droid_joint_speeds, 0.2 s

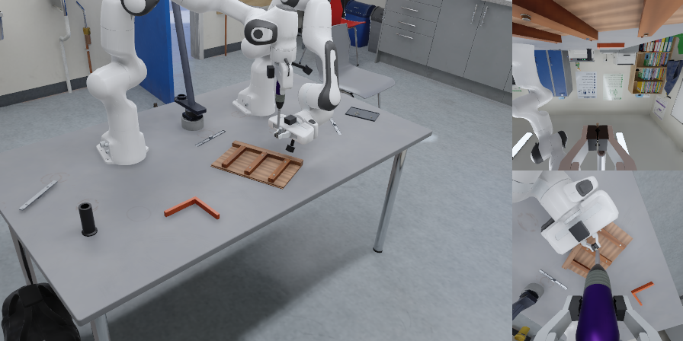R joints 21 8 24 109 -3 63 -10, 480 56 331, 1 1 -100, 84 -55 0, 35. L joints -10 28 24 137 96 71 15, 476 66 135, 0 -100 -9, 100 0 0, 2. Camera 1582 -1088 986, -61 58 -54, 67 74 4

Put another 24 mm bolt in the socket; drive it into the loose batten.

[0.00, -0.01, 0.01, 0.12, 0.00, -0.11, 0.00, 1.00, 0.00, 0.00, 0.00, 0.00, 0.00, 0.00, 0.00, 1.00]
